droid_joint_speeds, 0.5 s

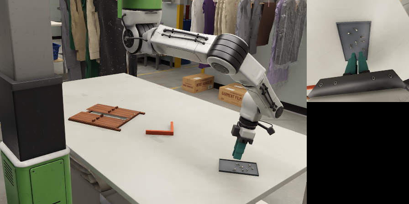R joints 91 93 -130 97 -83 58 42, 576 -293 59, -14 13 -98, -67 -74 0, 10. Torso joints 448. Base. Camera -409 -952 644, 61 72 -32, 77 -64 3

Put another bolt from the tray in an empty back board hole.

[-0.26, -0.28, 0.03, -0.74, 0.48, 0.67, -0.54, 0.89, -0.005, 0.000, 0.000, 0.000]
